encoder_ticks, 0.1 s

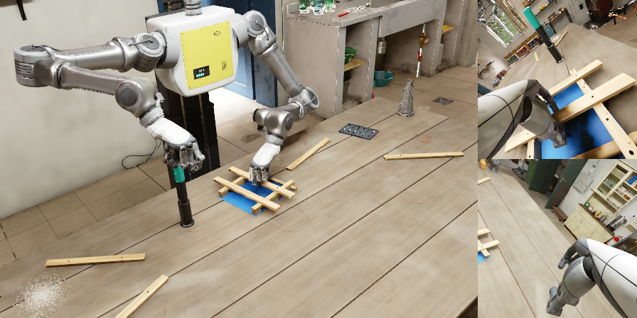R joints 51 97 -55 124 81 -44 24, 576 -403 302, 0 0 -100, 91 42 0, 26, tips 15 22 122, 17 80 124, 7 47 80, -10 43 72. L joints 26 24 -58 118 37 -68 -2, 445 -43 31, 0 -2 -100, -25 97 -2, 9, tips 17 -33 122, 19 -68 124, 7 -48 67, -11 -47 60. Torso joints 752. Base. Camera 1450 -844 876, -71 50 -50, 61 79 -7
2624,3148,1422,3459,2968,1548,2316,26,15,22,122,17,80,124,7,47,80,-10,43,72,2340,2327,1393,3395,2471,1271,2029,9,17,-33,122,19,-68,124,7,-48,67,-11,-47,60,752,0,0,2048

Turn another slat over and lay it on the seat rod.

2624,3148,1422,3459,2968,1548,2316,26,15,22,122,17,80,123,7,47,79,-10,43,72,2349,2328,1398,3415,2476,1251,2044,0,19,-46,118,21,-54,118,7,-48,67,-11,-47,60,752,0,0,2048
